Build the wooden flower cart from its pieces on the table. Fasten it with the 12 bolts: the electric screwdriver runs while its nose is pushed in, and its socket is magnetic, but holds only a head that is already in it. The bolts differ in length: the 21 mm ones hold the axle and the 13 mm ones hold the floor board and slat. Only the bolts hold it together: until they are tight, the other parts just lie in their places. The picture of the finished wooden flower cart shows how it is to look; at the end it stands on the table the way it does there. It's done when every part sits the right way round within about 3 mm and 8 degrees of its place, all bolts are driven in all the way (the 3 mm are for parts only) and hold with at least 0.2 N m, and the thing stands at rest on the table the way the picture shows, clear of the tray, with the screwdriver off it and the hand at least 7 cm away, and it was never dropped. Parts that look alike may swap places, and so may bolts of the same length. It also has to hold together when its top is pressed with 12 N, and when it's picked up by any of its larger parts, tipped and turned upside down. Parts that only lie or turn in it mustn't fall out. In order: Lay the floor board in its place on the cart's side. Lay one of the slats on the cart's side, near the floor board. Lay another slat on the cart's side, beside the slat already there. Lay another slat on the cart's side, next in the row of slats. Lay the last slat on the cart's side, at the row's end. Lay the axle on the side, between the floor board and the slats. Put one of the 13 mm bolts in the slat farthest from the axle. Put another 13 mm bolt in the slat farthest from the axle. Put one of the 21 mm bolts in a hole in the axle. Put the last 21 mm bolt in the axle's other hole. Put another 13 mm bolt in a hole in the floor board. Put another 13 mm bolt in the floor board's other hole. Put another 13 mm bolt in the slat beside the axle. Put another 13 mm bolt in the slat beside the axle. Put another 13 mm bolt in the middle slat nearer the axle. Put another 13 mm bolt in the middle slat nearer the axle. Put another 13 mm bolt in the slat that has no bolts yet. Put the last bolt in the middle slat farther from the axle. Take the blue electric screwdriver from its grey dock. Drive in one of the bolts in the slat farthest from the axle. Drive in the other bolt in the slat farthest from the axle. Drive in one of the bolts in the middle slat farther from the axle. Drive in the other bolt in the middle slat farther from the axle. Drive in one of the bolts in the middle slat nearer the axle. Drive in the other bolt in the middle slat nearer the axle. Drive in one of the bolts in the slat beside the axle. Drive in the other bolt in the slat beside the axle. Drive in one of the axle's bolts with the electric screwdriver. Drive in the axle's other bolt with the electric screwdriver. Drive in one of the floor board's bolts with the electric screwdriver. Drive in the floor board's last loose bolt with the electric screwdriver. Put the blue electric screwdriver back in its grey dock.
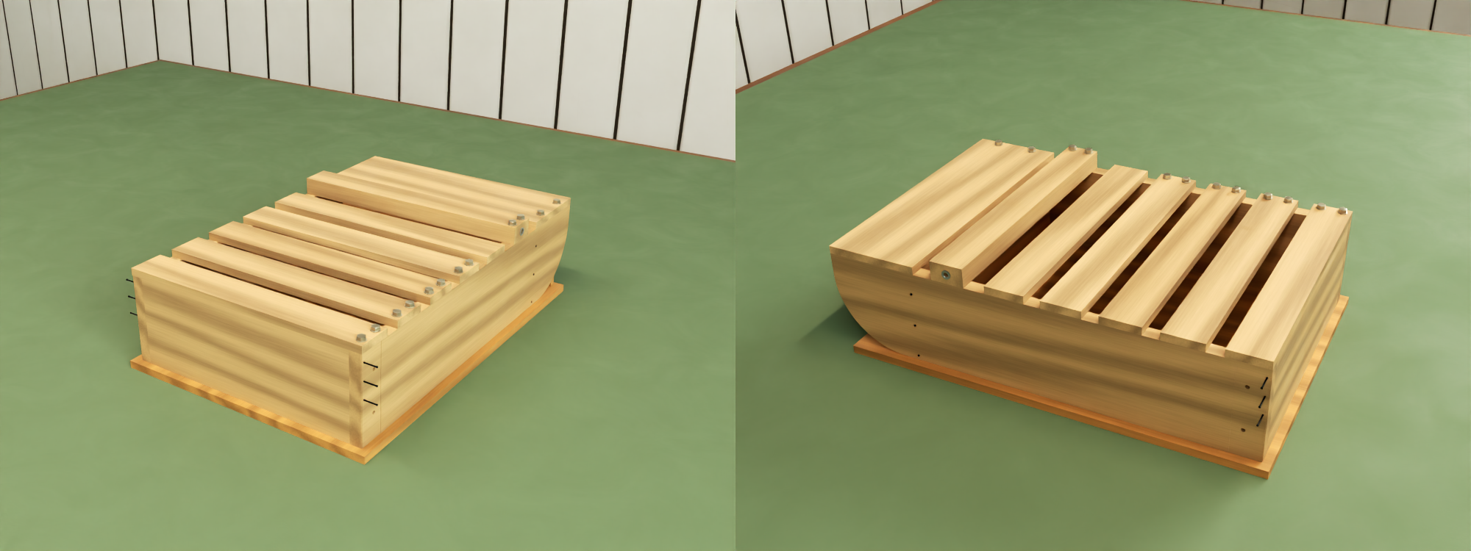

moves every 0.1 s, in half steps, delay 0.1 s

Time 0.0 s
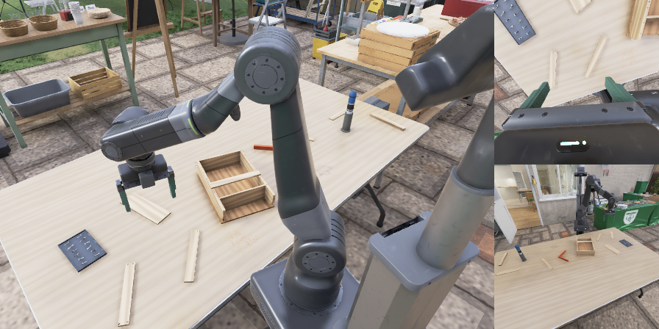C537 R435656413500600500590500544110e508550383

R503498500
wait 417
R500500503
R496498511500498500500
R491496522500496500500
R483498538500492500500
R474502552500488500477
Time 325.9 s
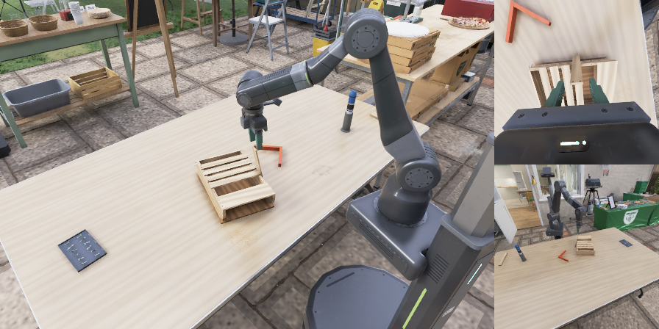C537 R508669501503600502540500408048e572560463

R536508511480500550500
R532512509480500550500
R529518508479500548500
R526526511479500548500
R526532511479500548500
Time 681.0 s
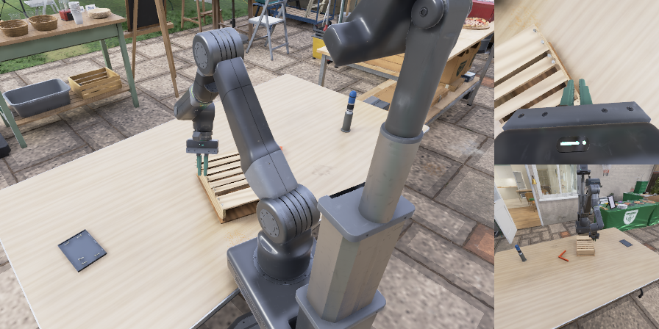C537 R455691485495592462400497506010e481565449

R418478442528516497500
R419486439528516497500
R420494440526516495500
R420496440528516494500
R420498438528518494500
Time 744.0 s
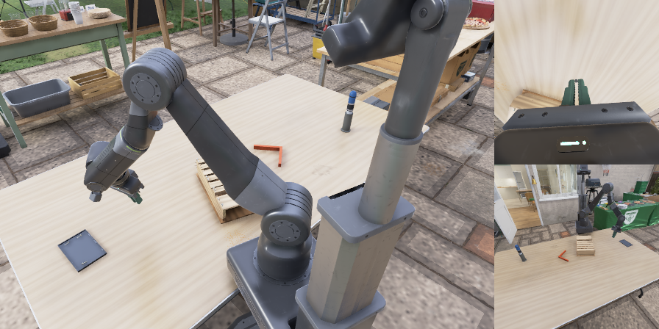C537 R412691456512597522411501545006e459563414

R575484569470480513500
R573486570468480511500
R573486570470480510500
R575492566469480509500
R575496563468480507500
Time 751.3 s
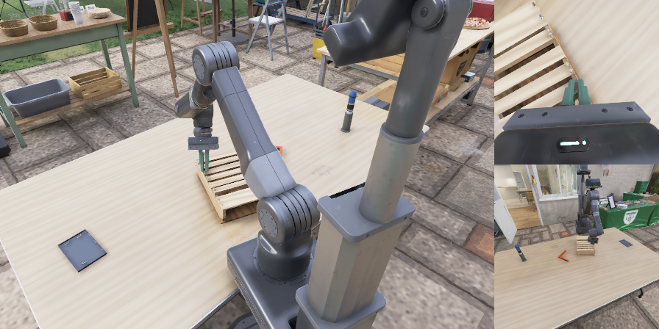C537 R459699500502588452400502501006e478581466

R499502496
R500504497
R500506497
R502498499
R500500497
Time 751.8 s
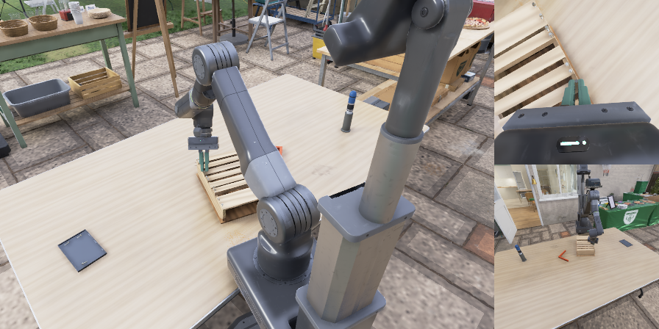C537 R459699500502588452400502501006e478580466

hold
hold
hold
hold
hold
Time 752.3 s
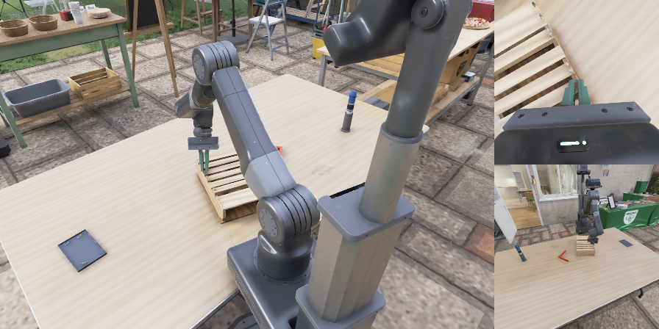C537 R459699500502588453400502501006e478580466

hold
hold
hold
hold
hold
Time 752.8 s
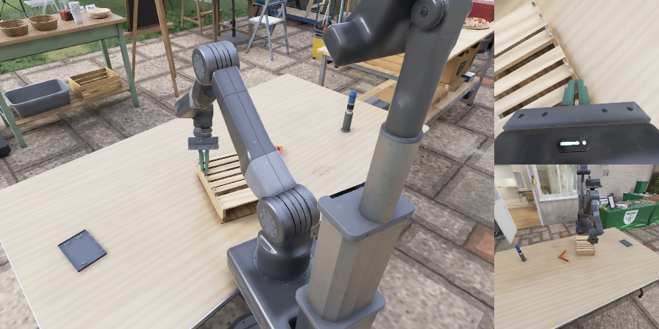C537 R459699500502588453400502501006e478580466

hold
hold
hold
hold
hold
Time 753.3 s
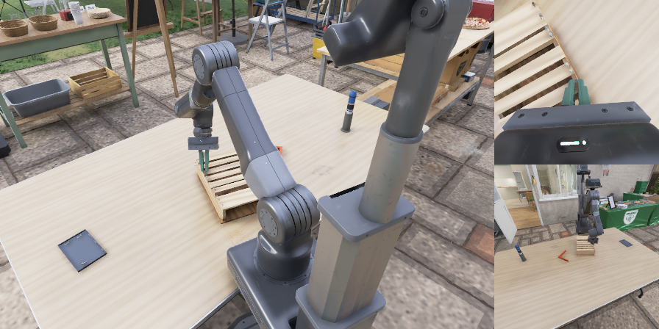C537 R459699500502588453400502501006e478580466

hold
hold
hold
hold
hold
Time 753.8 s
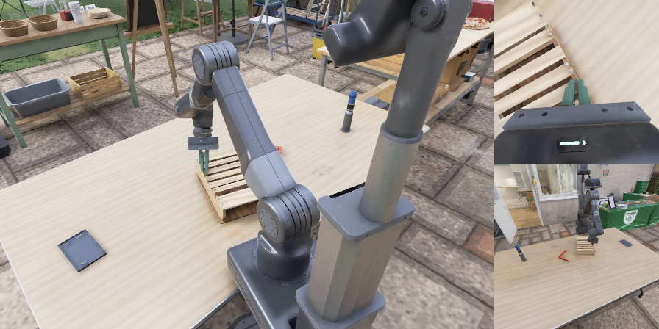C537 R459699500502588453400502501006e478580466

hold
hold
hold
hold
hold
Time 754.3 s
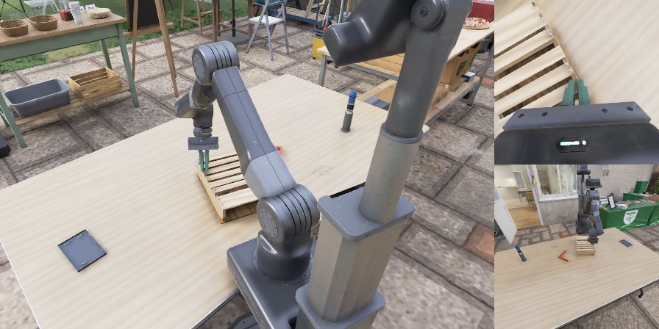C537 R459699500502588453400502501006e478580466

hold
hold
hold
hold
hold
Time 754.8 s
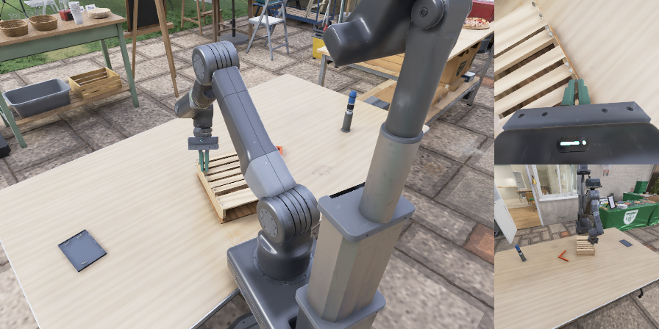C537 R459699500502588453400502501006e478580466

R499498496
R500496497
hold
R502500503
R501502502
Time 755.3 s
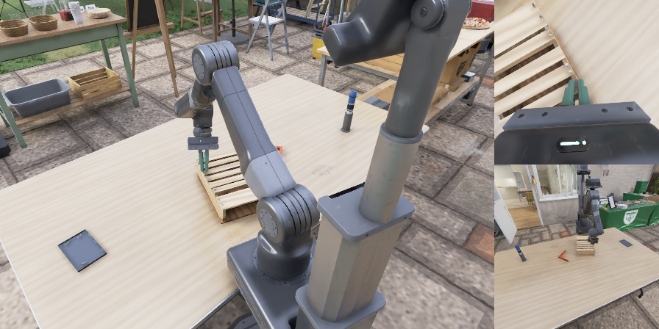C537 R458698500502588453400502501006e479580466

R502504499
hold
R503502498
hold
R503504500
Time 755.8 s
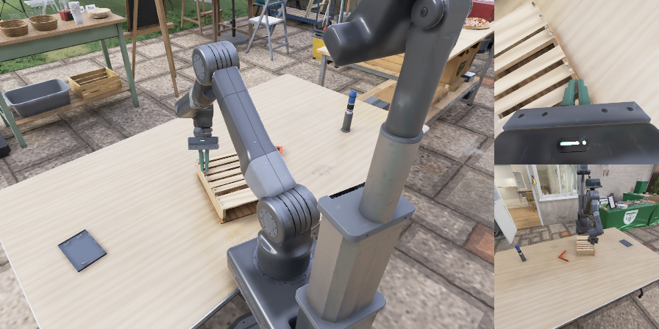C537 R459699500501588453400502501006e479580466

hold
R498500501
hold
R499498498
R499498496
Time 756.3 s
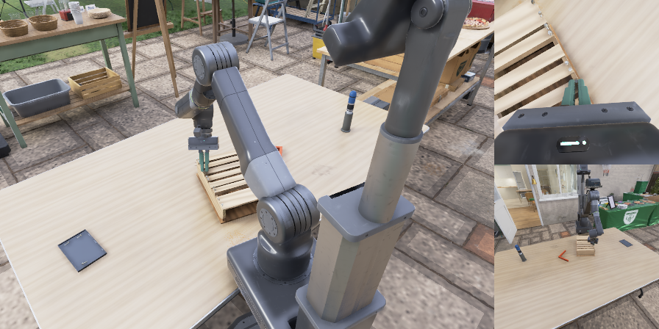C537 R459699500502588453400502501006e478581466

hold
R500498493
R500498493
R500498493
R501500494
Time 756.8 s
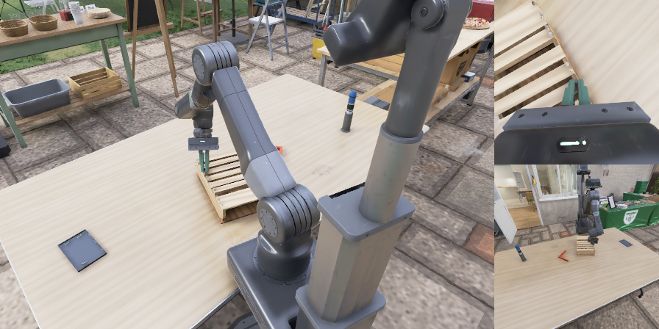C537 R459699500502588453400503501006e478580466

R502500496
R502498499
R500498500
R498498501
R498502501
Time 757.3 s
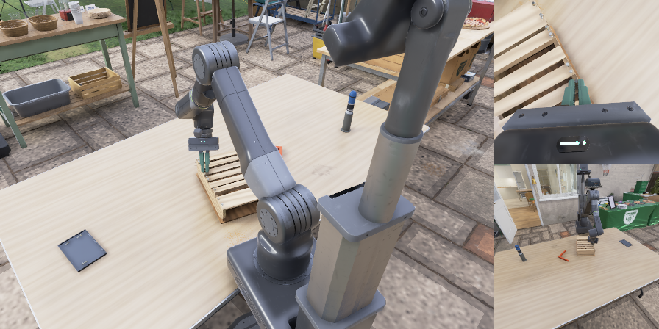C537 R459699500502588453400502501006e479580466

R499504498
hold
hold
hold
hold
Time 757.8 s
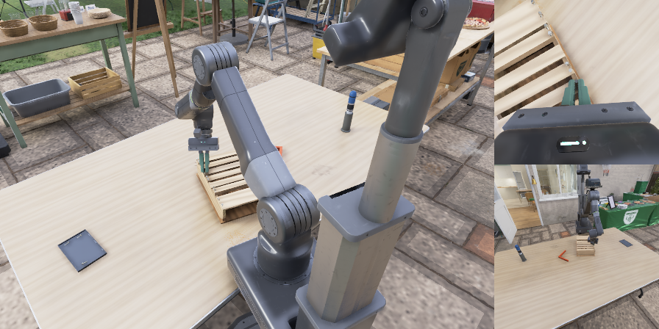C537 R459700500502588453400502501006e478581466

hold
hold
hold
hold
hold
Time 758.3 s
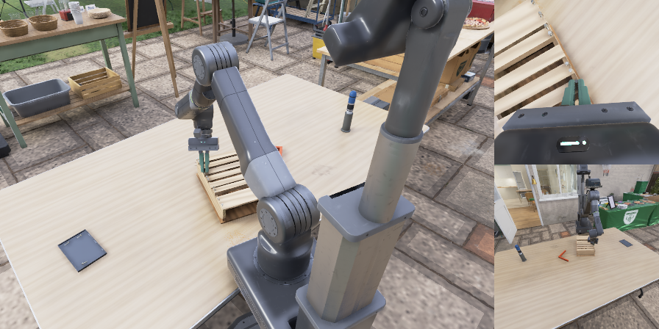C537 R459700500502588453400502501006e478581466

hold
hold
hold
hold
hold
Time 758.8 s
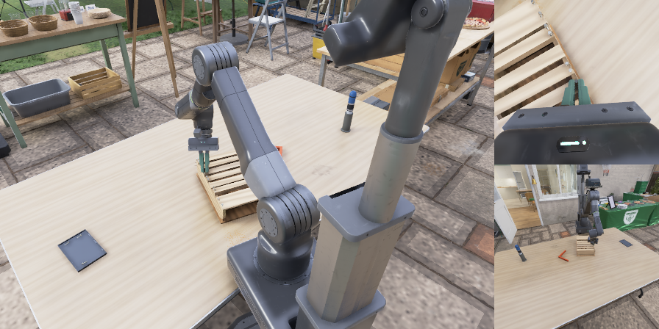C537 R459700500502588453400502501006e478581466

hold
hold
hold
hold
hold
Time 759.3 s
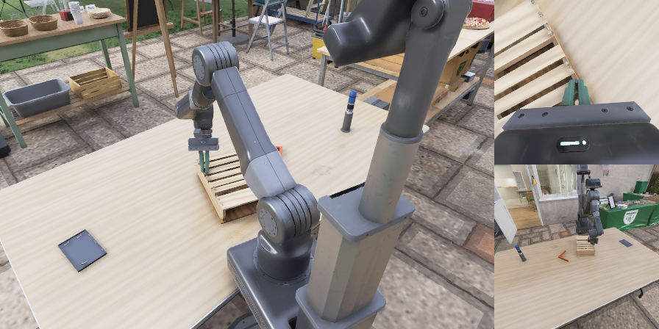C537 R459700500502588453400502501006e478581466

hold
hold
hold
hold
hold
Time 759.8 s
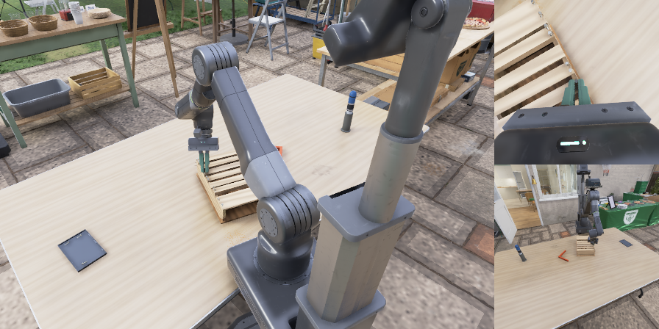C537 R459700500502588453400502501006e478581466

hold
hold
hold
hold
hold
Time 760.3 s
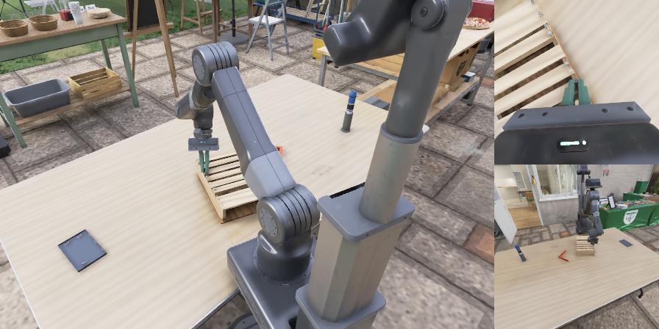C537 R459700500502588453400502501006e478581466

hold
hold
hold
hold
hold
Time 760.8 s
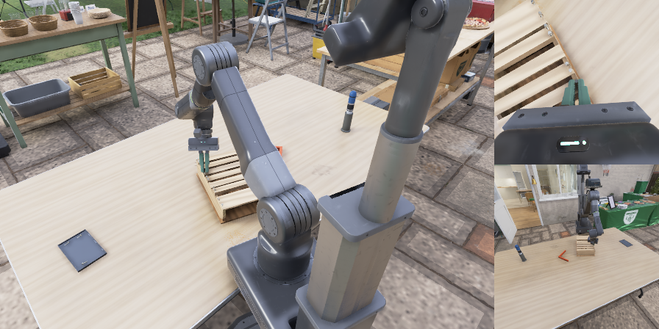C537 R459700500502588453400502501006e478581466

hold
R499500498500500500514
R499500498500500500504
hold
R500500497
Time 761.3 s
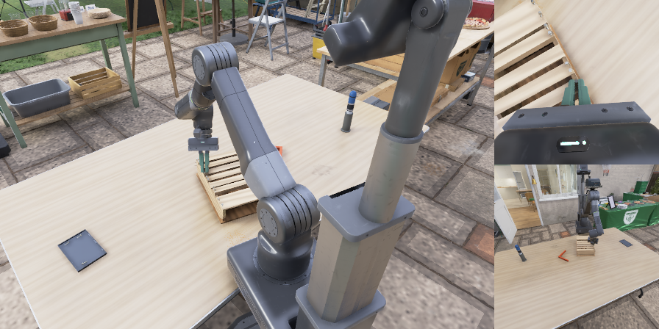C537 R459700500502588453400503501007e478581466

hold
hold
R502496499
R502492499
R496484495503502500500
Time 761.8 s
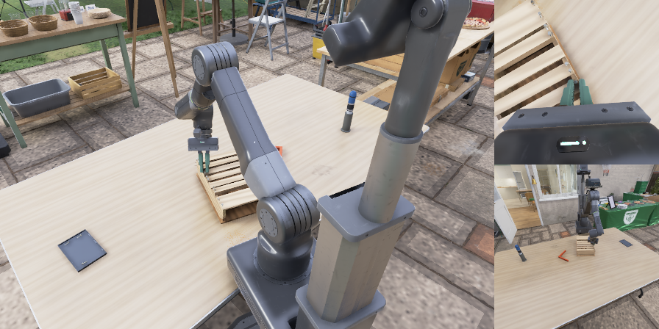C537 R459699500502588453400502501010e478581466

R489478488506504501500
R478472477510506500500
R462468466514508499500
R448466454517512500500
R438472444522516499500
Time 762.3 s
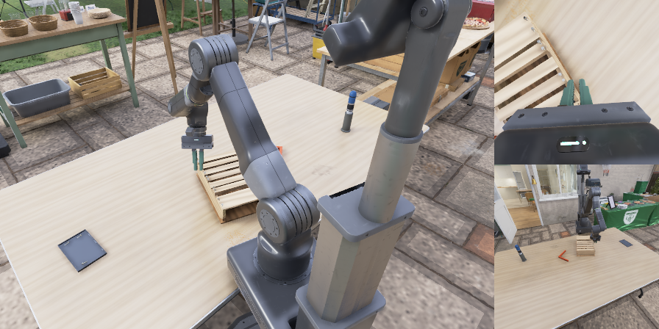C537 R452693494500592460400502506010e478574459

R433482441525518496500
R432488436525518496500
R432490433525518496500
R433492431526518495500
R433494431525518493500
